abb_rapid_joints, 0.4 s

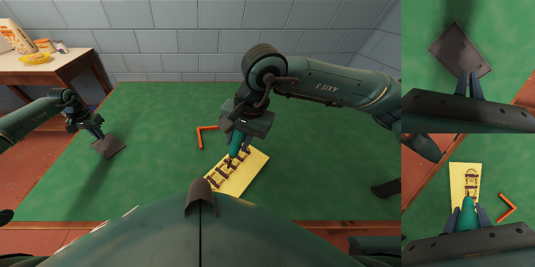R joints 89 37 -77 124 -84 101 -62, 343 -103 214, 1 1 -100, 50 86 1, 35. L joints 61 57 -64 66 -102 85 -173, 515 466 47, 1 -3 -100, -4 100 -3, 8. Torso joints 349. Base. Head 0 48. Camera 108 0 516, 67 0 -74, 0 -100 0
T_ROB_R: MoveAbsJ [89.0,36.6,-77.0,124.0,-84.2,100.5,-62.0], vmax, fine, tool0;
T_ROB_R: g_MoveTo 34.6;
T_ROB_L: MoveAbsJ [61.4,57.5,-63.9,65.6,-102.5,84.5,-172.8], vmax, fine, tool0;
T_ROB_L: g_MoveTo 8.4;
Set_torso [349.5];
Set_base [0.0,0.0,0.0];
Set_head [-0.1,47.9];

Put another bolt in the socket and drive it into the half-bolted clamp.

T_ROB_R: MoveAbsJ [89.1,36.6,-77.0,124.0,-84.1,100.6,-62.0], vmax, fine, tool0;
T_ROB_R: g_MoveTo 0.9;
T_ROB_L: MoveAbsJ [62.6,54.6,-64.4,59.6,-104.7,84.7,-166.2], vmax, fine, tool0;
T_ROB_L: g_MoveTo 11.4;
Set_base [0.0,-0.1,0.0];
Set_head [-0.2,47.9];
